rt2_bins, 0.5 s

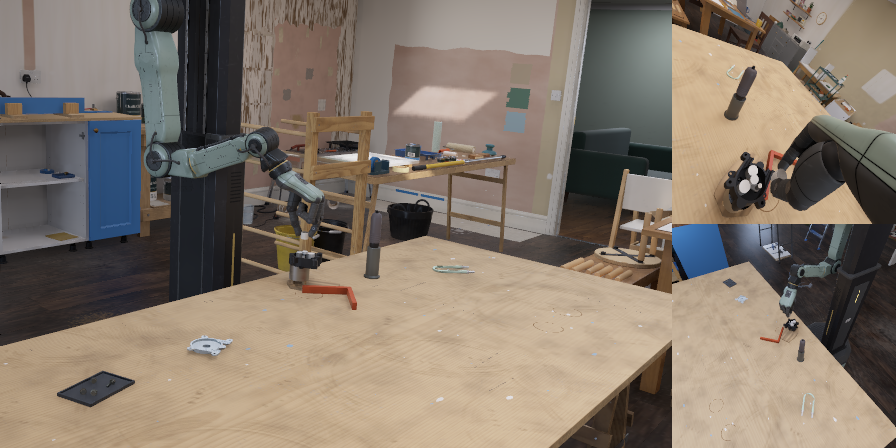R -66 466 161, 0 1 -100, -49 87 1, 5, tips 20 38 148, 21 72 150, 8 54 75, -14 52 67. Base. Camera 1361 1730 615, -76 -62 -22, -64 76 7

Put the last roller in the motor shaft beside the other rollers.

0 124 127 104 127 126 131 255 128 128 128 128 128 128 128 128 128 128 128 128 128 128 128
